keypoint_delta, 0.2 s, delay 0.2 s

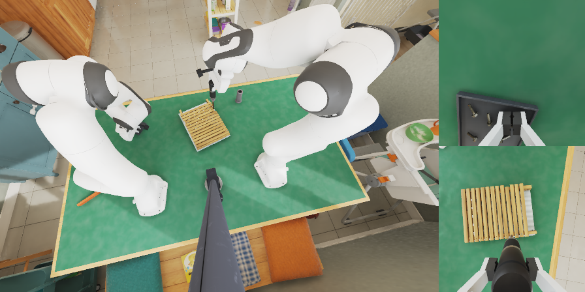R -40 615 592, -38 91 -15, -37 0 93, 36. L -543 870 454, 0 100 0, -19 0 -98, 3. Camera 887, 0 93 36, 100 0 0

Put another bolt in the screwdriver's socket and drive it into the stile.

R500504500486499533513500466 L500500500499500496501500504
